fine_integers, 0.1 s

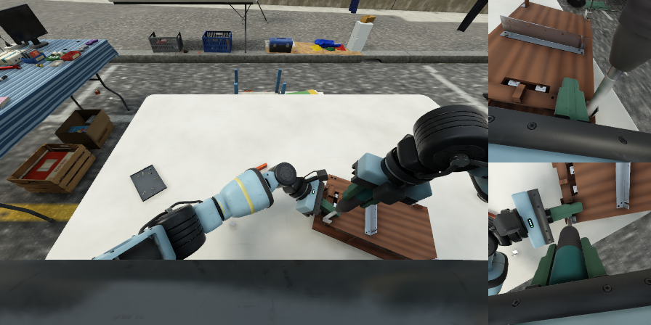R 344 -262 234, 6 10 -99, -40 -91 -12, 32. L 369 -279 90, -37 -83 -42, -91 41 -1, 0. Base. Camera 156 2 609, 62 0 -78, 0 -100 0
34386,-26217,23394,-29662,6254,-606,3232,36865,-27912,9014,11229,-17572,7262,0,0,0,0

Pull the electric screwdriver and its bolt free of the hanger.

34165,-27068,23585,-29205,6165,-719,39,36881,-27718,7147,11569,-17919,6961,13,-2,8,0
